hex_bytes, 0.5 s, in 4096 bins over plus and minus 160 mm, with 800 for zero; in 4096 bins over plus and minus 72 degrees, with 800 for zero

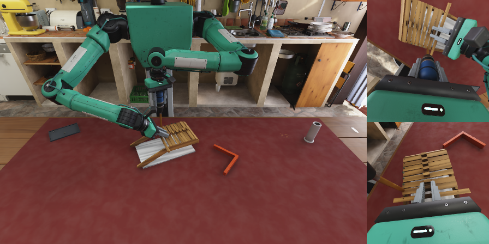R -83 601 713, 68 66 32, 42 0 -91, 17. L -107 467 781, -1 100 1, -86 -1 -52, 36. Base. Camera 700, 0 60 80, 100 -1 0

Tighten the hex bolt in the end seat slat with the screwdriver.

800800800800800800FFC8147FA83A800800800C2D800800800
